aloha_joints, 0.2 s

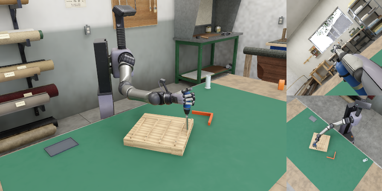R joints 153 118 60 54 -37 -26 5, 349 -761 258, 99 9 14, 9 -100 4, 0, tips 55 80 67, 19 48 78, 4 45 77, -11 44 75. Torso joints 686. Base. Camera -26 -1727 654, 12 92 -37, 99 -14 -4
[2.676, 2.052, 1.050, 0.950, -0.638, -0.455, 0.092, 0.00, 0.055, 0.080, 0.067, 0.019, 0.048, 0.078, 0.004, 0.045, 0.077, -0.011, 0.044, 0.075, 0.686, 0.000, 0.000, 0.000]

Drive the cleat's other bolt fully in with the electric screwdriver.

[2.673, 2.051, 1.052, 0.951, -0.639, -0.455, 0.093, 0.00, 0.055, 0.080, 0.068, 0.019, 0.047, 0.077, 0.004, 0.044, 0.074, -0.010, 0.044, 0.073, 0.686, 0.000, 0.000, 0.000]
